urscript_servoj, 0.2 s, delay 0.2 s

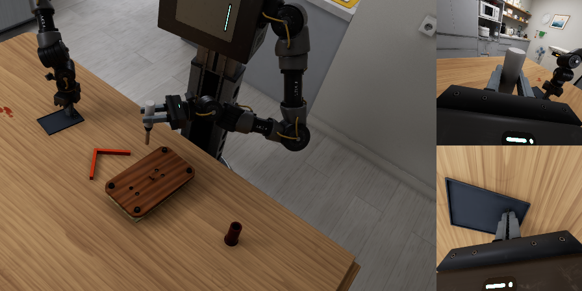R joints 66 56 -115 103 -47 -22 -147, 369 -403 15, 0 0 -100, -99 -14 0, 3. L joints 20 29 -60 125 8 -27 29, 469 -13 304, 66 -75 -4, -75 -66 0, 30. Torso joints 834. Base. Camera 1307 457 1250, -66 -17 -73, -42 89 17
servoj([1.1517, 0.9809, -2.0075, 1.7899, -0.8283, -0.3795, -2.5641]) # right
rq_move(248) # right
servoj([0.3508, 0.4992, -1.0488, 2.1803, 0.1468, -0.4762, 0.4988]) # left
rq_move(184) # left
set_torso([0.834])
set_base([0.000, 0.000, 0.0000])

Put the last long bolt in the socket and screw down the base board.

servoj([1.1749, 1.0038, -1.9948, 1.8264, -0.8506, -0.3678, -2.5368]) # right
rq_move(254) # right
servoj([0.3502, 0.4998, -1.0486, 2.1826, 0.1474, -0.4769, 0.4982]) # left
rq_move(255) # left
set_base([0.000, 0.000, -0.0005])
